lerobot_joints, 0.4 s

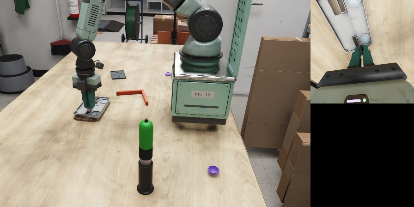R joints -1 50 13 114 -28 20 -45, 417 55 68, -2 1 -100, -98 17 2, 12. Camera 110 936 563, 5 -88 -47, -100 -7 3
{"j1.pos": -0.7, "j2.pos": 50.0, "j3.pos": 12.9, "j4.pos": 114.1, "j5.pos": -27.5, "j6.pos": 19.7, "j7.pos": -44.8, "grip.pos": 13}

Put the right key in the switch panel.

{"j1.pos": 1.3, "j2.pos": 51.5, "j3.pos": 12.4, "j4.pos": 112.7, "j5.pos": -31.2, "j6.pos": 18.9, "j7.pos": -49.6, "grip.pos": 9}
